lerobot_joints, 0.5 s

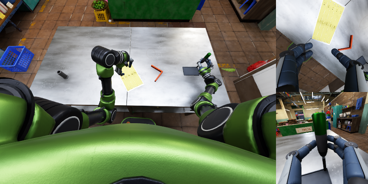R joints 44 27 45 96 -75 -19, 691 -547 885, 99 -16 1, -16 -99 -1, 23, tips 0 -20 145, 12 19 146, -12 20 146. L joints -12 8 144 21 -105 160, 448 102 1045, 17 -3 -99, 70 -70 14, 50, tips 0 34 145, 12 -33 146, -12 -32 146. Torso joints 597. Base. Camera 89 1 1577, 36 2 -93, 6 -100 0
{"right_j1.pos": 43.5, "right_j2.pos": 27.4, "right_j3.pos": 44.9, "right_j4.pos": 95.7, "right_j5.pos": -75.2, "right_j6.pos": -18.7, "right_grip.pos": 18, "right_thumb_x.pos": 0.0, "right_thumb_y.pos": -20.5, "right_thumb_z.pos": 144.9, "right_index_x.pos": 11.5, "right_index_y.pos": 19.4, "right_index_z.pos": 146.1, "right_middle_x.pos": -11.5, "right_middle_y.pos": 19.7, "right_middle_z.pos": 145.8, "left_j1.pos": -12.2, "left_j2.pos": 7.8, "left_j3.pos": 143.9, "left_j4.pos": 20.8, "left_j5.pos": -105.3, "left_j6.pos": 159.8, "left_grip.pos": 39, "left_thumb_x.pos": 0.0, "left_thumb_y.pos": 34.2, "left_thumb_z.pos": 145.2, "left_index_x.pos": 11.5, "left_index_y.pos": -32.8, "left_index_z.pos": 146.3, "left_middle_x.pos": -11.5, "left_middle_y.pos": -32.3, "left_middle_z.pos": 146.2, "t1.pos": 597.1, "forward.pos": 0.0, "left.pos": 0.0, "turn_left.pos": 0.0}

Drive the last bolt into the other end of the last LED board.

{"right_j1.pos": 43.5, "right_j2.pos": 27.3, "right_j3.pos": 45.1, "right_j4.pos": 95.7, "right_j5.pos": -75.2, "right_j6.pos": -18.6, "right_grip.pos": 7, "right_thumb_x.pos": 0.0, "right_thumb_y.pos": -0.5, "right_thumb_z.pos": 137.9, "right_index_x.pos": 11.5, "right_index_y.pos": 1.2, "right_index_z.pos": 138.8, "right_middle_x.pos": -11.5, "right_middle_y.pos": 3.0, "right_middle_z.pos": 139.3, "left_j1.pos": -12.2, "left_j2.pos": 7.8, "left_j3.pos": 143.9, "left_j4.pos": 20.8, "left_j5.pos": -105.4, "left_j6.pos": 159.8, "left_grip.pos": 39, "left_thumb_x.pos": 0.0, "left_thumb_y.pos": 33.4, "left_thumb_z.pos": 145.4, "left_index_x.pos": 11.5, "left_index_y.pos": -32.3, "left_index_z.pos": 145.7, "left_middle_x.pos": -11.5, "left_middle_y.pos": -32.6, "left_middle_z.pos": 146.3, "t1.pos": 597.1, "forward.pos": 0.0, "left.pos": 0.0, "turn_left.pos": 0.0}
